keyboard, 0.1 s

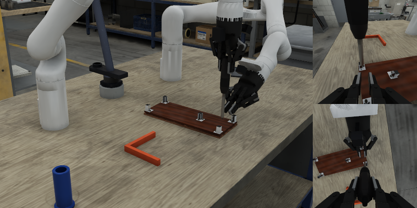R 217 333 1123, 1 100 0, 62 -1 -78, 28. L 253 492 1167, -62 53 -58, -67 1 74, 16. Camera 571, 0 38 92, 100 -1 0

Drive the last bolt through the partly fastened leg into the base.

R> a1 f7 s2 x28 L> a1 f6 s4 i2 e2 l3
